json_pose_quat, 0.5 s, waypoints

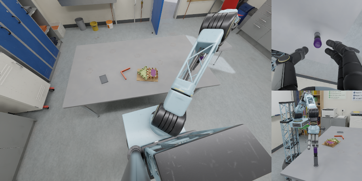R 571 -708 239, 0 0 -100, 19 -98 0, 55, tips 0 -40 176, 30 38 178, 0 38 178, -30 122 159. Base. Camera 3 186 875, 47 -13 -88, -26 -96 0
{"arm": {"position": [0.571, -0.708, 0.239], "rotation": [0.000, -0.995, -0.095, 0.000], "gripper": 0.055, "thumb": [0.000, -0.040, 0.176], "index": [0.030, 0.038, 0.178], "middle": [0.000, 0.038, 0.178], "ring": [-0.030, 0.122, 0.159]}, "base": [0.000, 0.000, 0.000]}

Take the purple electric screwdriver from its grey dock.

{"arm": {"position": [0.572, -0.712, 0.172], "gripper": 0.056, "middle": [0.000, 0.037, 0.178], "ring": [-0.030, 0.126, 0.156]}}
